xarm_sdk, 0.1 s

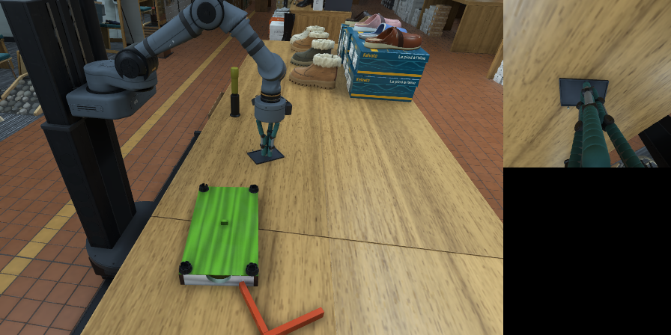R 630 -44 32, 0 0 -100, -15 -99 0, 9. Base. Camera 695 -981 610, -11 82 -57, 99 14 2
arm.set_servo_cartesian([629.8, -44.3, 31.6, -179.8, 0.2, -8.5])
arm.set_gripper_position(58)
base.move(0.0, 0.0, 0.0)

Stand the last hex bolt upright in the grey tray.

arm.set_servo_cartesian([631.5, -45.7, 31.6, -179.8, 0.2, -17.5])
arm.set_gripper_position(47)
